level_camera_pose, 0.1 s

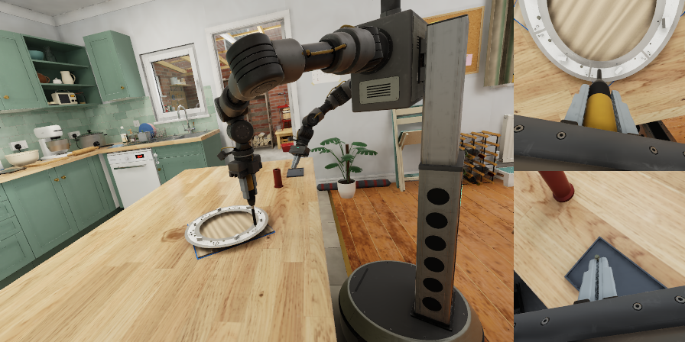R 153 392 1350, -47 79 -39, -65 -1 76, 2. L -67 293 770, 0 100 0, 64 0 77, 30. Base. Camera 440, -4 28 96, 99 15 0
R538598588453579461435499576002 L483573442500600500564500577030 B500500500

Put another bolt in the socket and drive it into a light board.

R538598588453579461435499576000 L484573443500600500564500577001
